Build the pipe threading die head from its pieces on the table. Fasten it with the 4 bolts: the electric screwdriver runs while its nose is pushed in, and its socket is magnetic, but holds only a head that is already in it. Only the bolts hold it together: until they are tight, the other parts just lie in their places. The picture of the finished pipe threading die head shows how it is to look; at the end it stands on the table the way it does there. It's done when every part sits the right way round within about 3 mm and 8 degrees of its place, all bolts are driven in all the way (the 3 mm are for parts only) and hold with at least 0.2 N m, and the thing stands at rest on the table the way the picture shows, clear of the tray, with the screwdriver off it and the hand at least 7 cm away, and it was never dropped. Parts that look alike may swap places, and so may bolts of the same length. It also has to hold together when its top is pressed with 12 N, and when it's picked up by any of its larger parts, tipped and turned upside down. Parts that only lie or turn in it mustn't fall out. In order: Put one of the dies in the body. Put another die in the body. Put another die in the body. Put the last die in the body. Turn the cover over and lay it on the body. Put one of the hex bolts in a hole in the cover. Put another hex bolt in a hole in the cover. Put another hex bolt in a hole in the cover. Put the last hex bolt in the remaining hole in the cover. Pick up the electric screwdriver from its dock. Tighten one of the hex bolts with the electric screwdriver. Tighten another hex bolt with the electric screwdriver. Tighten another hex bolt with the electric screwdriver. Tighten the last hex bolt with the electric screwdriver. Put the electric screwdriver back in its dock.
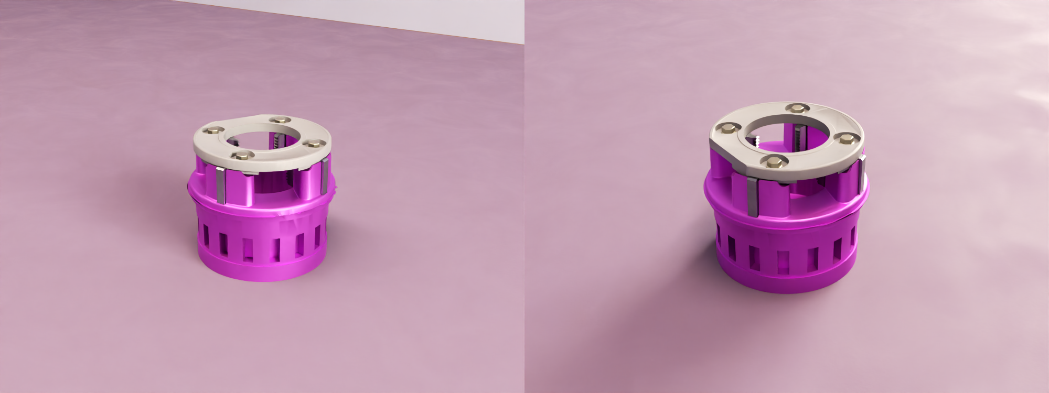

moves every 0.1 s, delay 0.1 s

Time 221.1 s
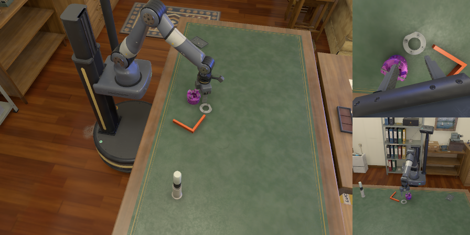C554 R533781489500600500521500402060e474670515

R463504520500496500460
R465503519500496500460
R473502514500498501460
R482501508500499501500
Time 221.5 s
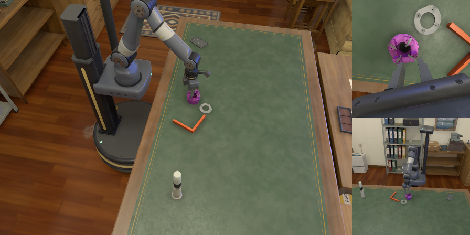C554 R518782497501600499526499403026e463664520

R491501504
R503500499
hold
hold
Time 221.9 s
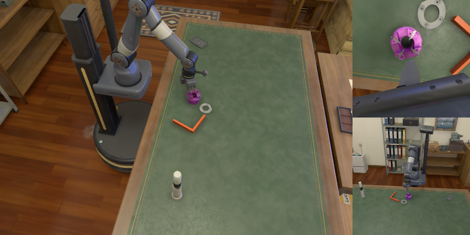C554 R516783498500600499527499404000e461663521

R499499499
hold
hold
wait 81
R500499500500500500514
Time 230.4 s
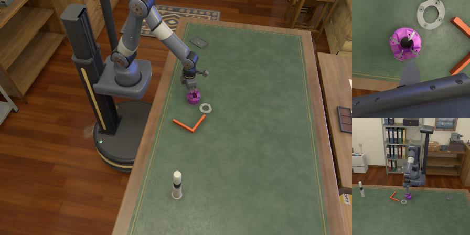C554 R516783498500600499527499404000e462663521

R501499499500501500507
R504499498500501500515
R508499496
R513500493500501500525
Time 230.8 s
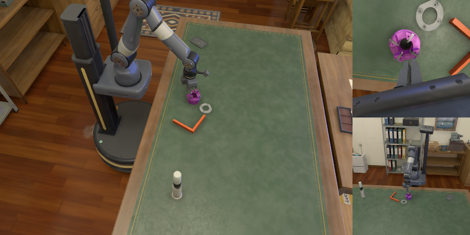C554 R518782497500600499526499403009e462663521

R516500491
R517500490500501500520
R518499490500502499500
R518499490500502499518
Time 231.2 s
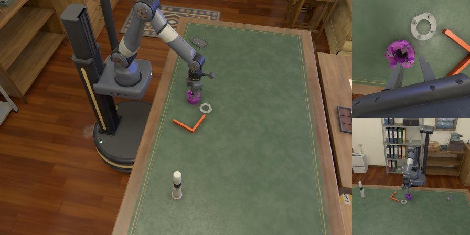C554 R525782493500600499524500403042e467666519

R518498490500502500500
R519497490500502500518
R519498490
R519500489500501500515
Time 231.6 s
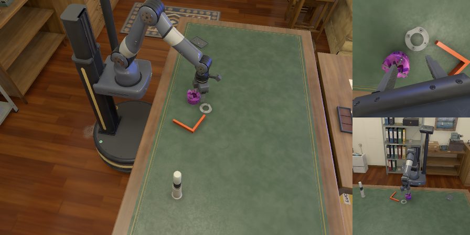C554 R533781489500600500521500402069e472669516

R517505490500501500500
R515511491500501500503
R510517494
R503522497500501499500
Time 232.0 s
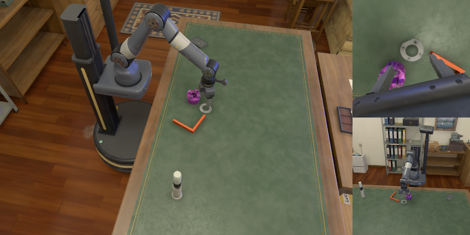C554 R541785485499600500520500402081e478674513

R500525498
R500525499
R501522500
R501516500500500500505
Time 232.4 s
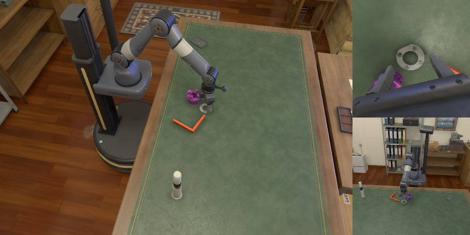C554 R541796484500600500519500402081e484679510

R500509500
R500503500
R499500500500500500497
hold
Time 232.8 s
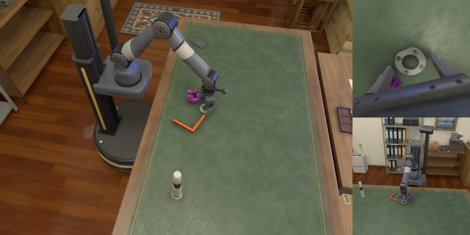C554 R542800484500600500519500402086e486682509

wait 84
R500500500
R500502501
R499503501
R499504501500500499500
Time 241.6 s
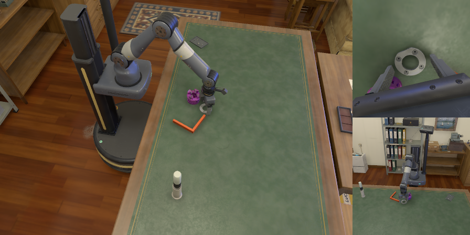C554 R542800484500600500519500402083e487682509

R500504501
R500503501
R500503500
R499503500
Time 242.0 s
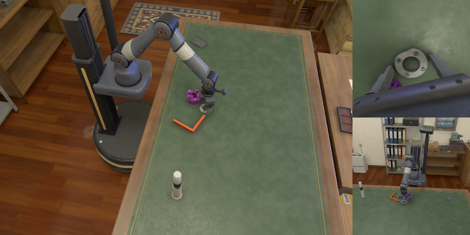C554 R542802485500600500519500402083e487683509

hold
R499500501
R499499500
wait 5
R500500500500500500460
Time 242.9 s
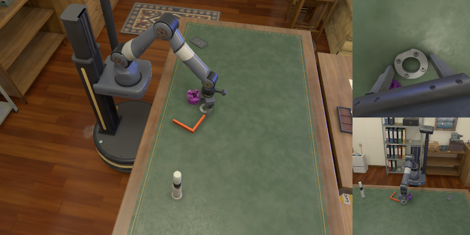C554 R542803484500600500519500402083e488683509

R500500500500500500460
R499499500500500500460
R499499500500500500460
R499499500500500500490
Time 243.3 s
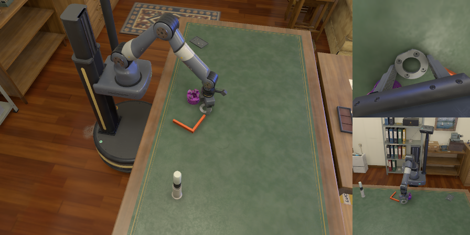C554 R542803484500600500519500402070e488683509

R499499500500500500490
R499499500500500500490
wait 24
R500495500
R500491500
R500488500
R499488500
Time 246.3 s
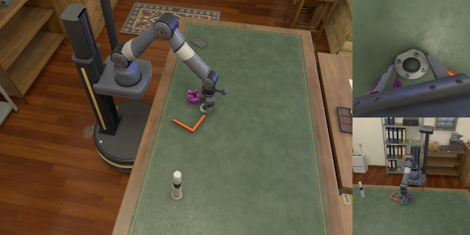C554 R542801484500600500519500402070e487682509

R499492500
hold
hold
hold
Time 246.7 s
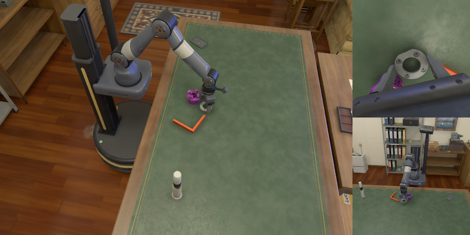C554 R542798484500600500519500402070e486681510

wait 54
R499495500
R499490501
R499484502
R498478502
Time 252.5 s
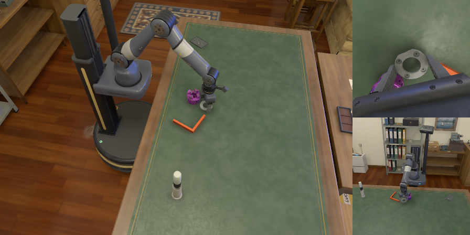C554 R542795485500600500519500402070e485680510

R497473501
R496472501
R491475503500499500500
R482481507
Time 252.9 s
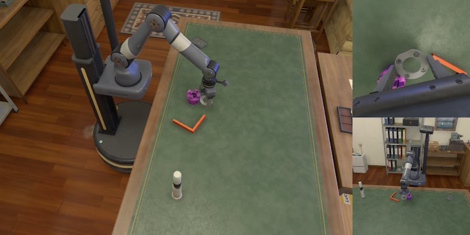C554 R541784485500600500520500402070e479675512

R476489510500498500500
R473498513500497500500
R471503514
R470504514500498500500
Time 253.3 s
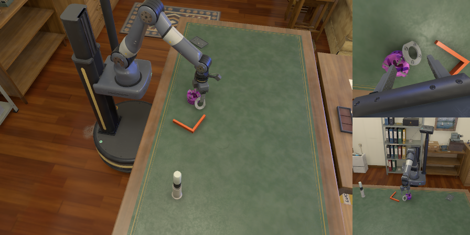C554 R530781490500600500523500403071e471669516

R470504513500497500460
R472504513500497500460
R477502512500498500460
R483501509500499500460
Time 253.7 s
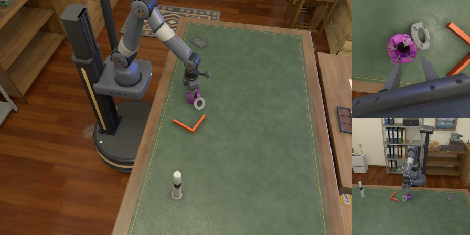C554 R518783496501600500526500404041e464664520

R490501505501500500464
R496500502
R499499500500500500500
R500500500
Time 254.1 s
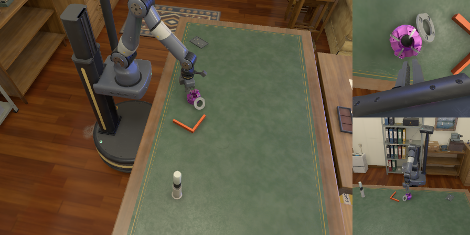C554 R515783498501600500527500404005e461663521

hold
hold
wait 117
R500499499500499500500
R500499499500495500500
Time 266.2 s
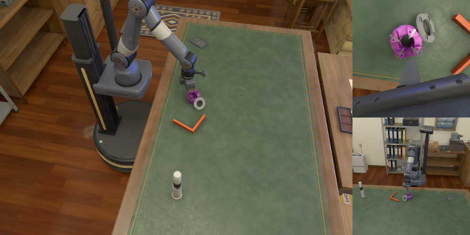C554 R515783498501600500527500404000e461663521

R501499499501490500514
R502500498501482501507
R503500497501475501509
R503500497501471501500
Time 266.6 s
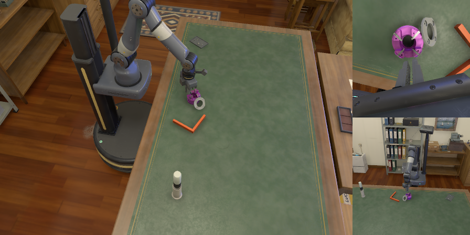C554 R516783498500600501546501411013e462663521

R503499498501469501500
R503499498502468501500
R503499497502469501503
R504500497502469501500
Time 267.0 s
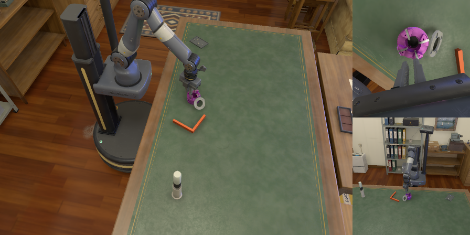C554 R517783497498600503581503442017e464664519

R504500498502469501504
R504499498502469500500
R503499497503469500504
R503499496503469500500
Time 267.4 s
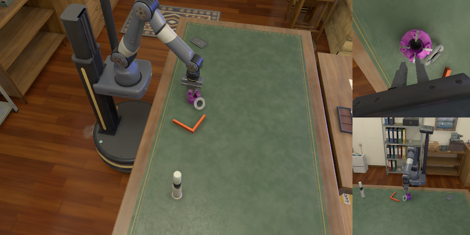C554 R519783496496600504599505485024e466665518

R503499496503469500504
R503500497503469500500
R504500497503469500504
R503499498503469499500
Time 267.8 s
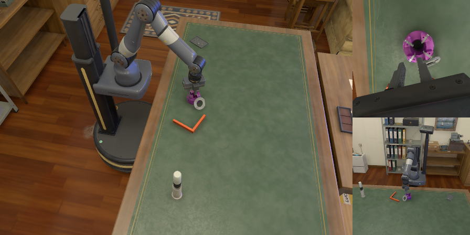C554 R521783494493600506595504532032e468667517

R503498498504470499504
R504499497504469499500
R504500497504469499504
R504499497504470499500
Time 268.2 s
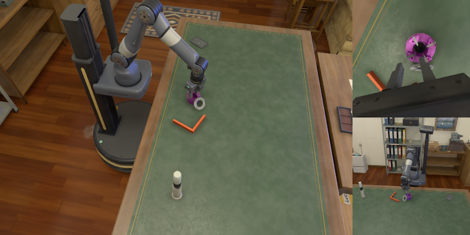C554 R522783493492599508570500572040e470668516

R503499498504470499504
R503500498504469499500
R504500498505469498504
R504499497505469498500
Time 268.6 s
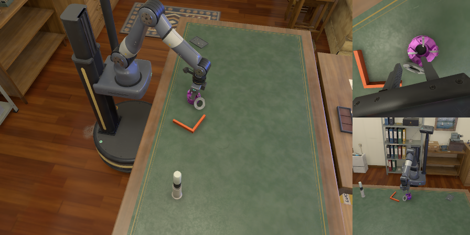C554 R524783492490599509530494595048e472669514

R503499497505469498504
R503499497505469498500
R503499497505470498504
R503500497505470498500
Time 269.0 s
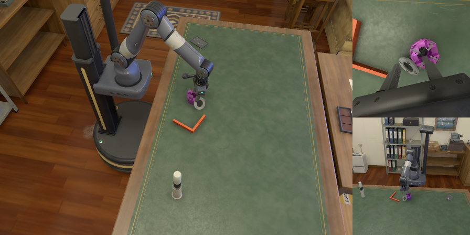C554 R526782491488599512484486598056e474671513

R503500497505469497504
R503499498506469497500
R503499498506470497504
R504500497506470497500
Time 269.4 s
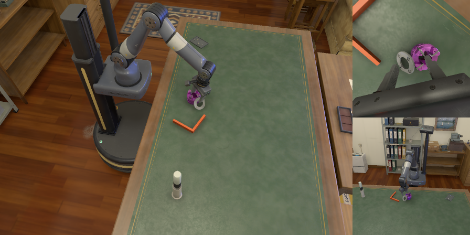C554 R527782490486598514442481579064e476673512

R504500497506470497504
R504500498506470496500
R503499498506470496504
R503499497506470496500
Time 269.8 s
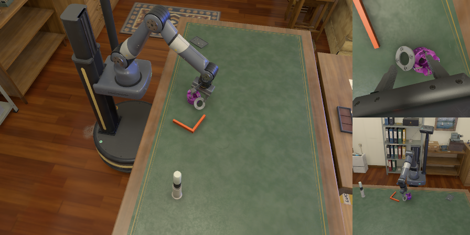C554 R529782488484598516412479542072e478674510

R503499497506470496504
R503499497507470496500
R504501497507470496504
R503506497506471496500
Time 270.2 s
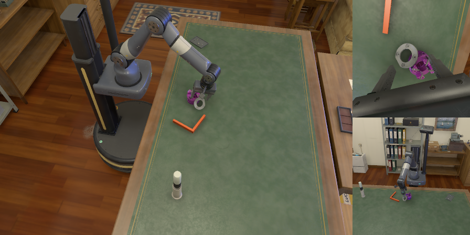C554 R531782487483597518401483497080e479676509

R503511498505475496500
R502519499504483497500
R501523500502491498500
R500521500501496499500
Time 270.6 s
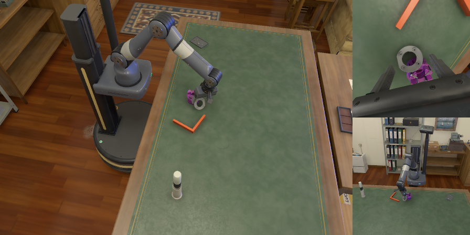C554 R533789486482597519407489465081e483680507

R499514500500499500504
hold
R499501500
R500499500500500500497
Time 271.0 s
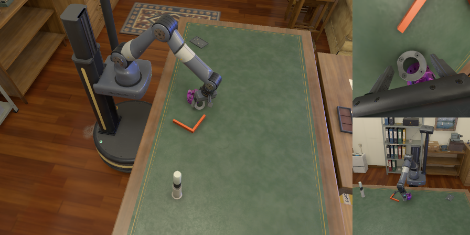C554 R533794486482596519408489463085e486683505

hold
hold
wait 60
R498501501500500500503
R498502501
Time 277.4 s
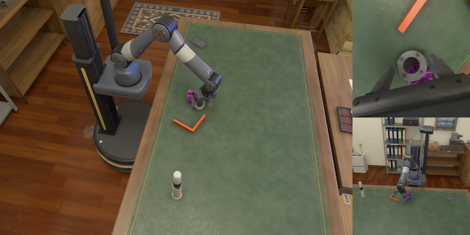C554 R533794486481596519408489463082e486683505

R498503502500500500496
R498503502
R498503502500500499497
R499503502
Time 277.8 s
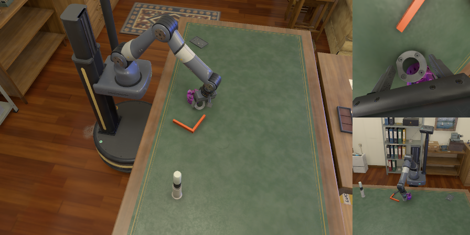C554 R532795487481596519408489463078e486683505

R499503501500501500500
hold
hold
hold
